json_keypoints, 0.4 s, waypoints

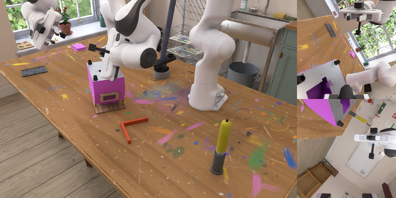R 551 -177 331, 0 95 -30, -50 26 82, 36. L 487 131 329, -1 -97 -23, -50 -19 85, 19. Camera 1031 974 735, -58 -61 -54, -73 69 0
{"right": {"points": [550.8, -291.6, 367.6, 565.0, -184.6, 308.2, 536.9, -169.9, 354.0]}, "left": {"points": [488.3, 247.5, 356.2, 477.4, 126.9, 344.9, 496.6, 134.5, 312.1]}}

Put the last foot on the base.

{"right": {"points": [542.8, -225.7, 329.6, 556.9, -105.7, 305.5, 528.7, -105.7, 353.6]}, "left": {"points": [531.1, 160.3, 335.8, 526.6, 40.0, 338.9, 536.5, 40.8, 321.6]}}
